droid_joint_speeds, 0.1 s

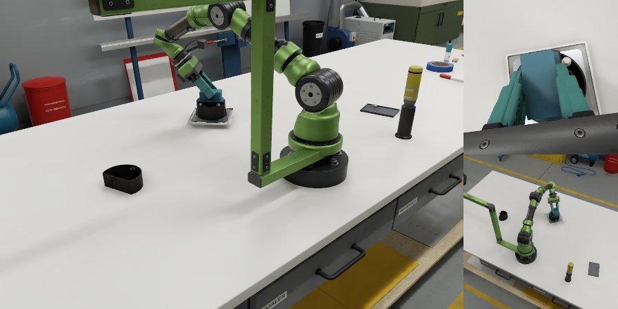R joints -13 55 -12 60 -55 119 -79, 458 -32 859, -46 -45 -77, -70 72 0, 36. Camera -573 751 1269, 69 -58 -44, -65 -76 -2

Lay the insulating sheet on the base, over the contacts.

[0.01, -0.01, 0.00, 0.03, 0.01, -0.03, 0.02, 1.00]
